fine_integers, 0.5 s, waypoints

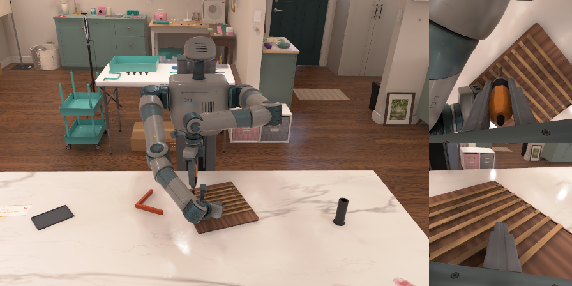R 593 48 790, -76 46 -46, 52 86 0, 0. L 591 -63 921, 0 0 -100, -94 35 0, 27. Base. Camera 1933 -154 1775, -88 12 -45, 12 99 3
59254,4798,79046,-5514,-19885,-3367,0,59138,-6343,92063,-17846,25835,46,2678,0,0,0

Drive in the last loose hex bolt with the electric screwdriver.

59224,4789,78692,-5570,-19972,-3307,0,62033,-4757,92979,-17848,25836,40,1679,-8,9,-1
